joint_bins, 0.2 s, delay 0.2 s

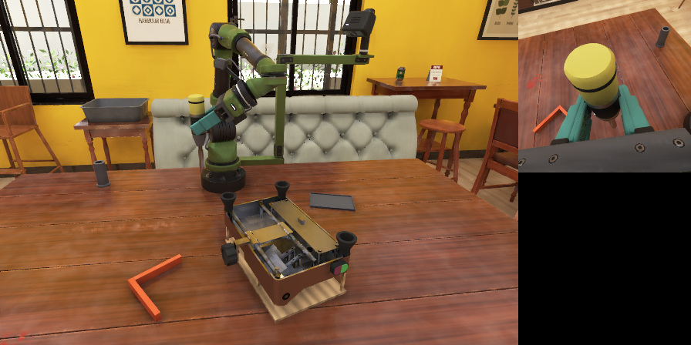R joints -16 6 4 103 -92 125 -105, 318 -57 321, -11 -82 -56, -99 11 4, 38. Camera 1075 -5 535, -90 12 -42, 13 99 1

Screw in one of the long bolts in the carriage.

115 137 140 124 129 122 140 1
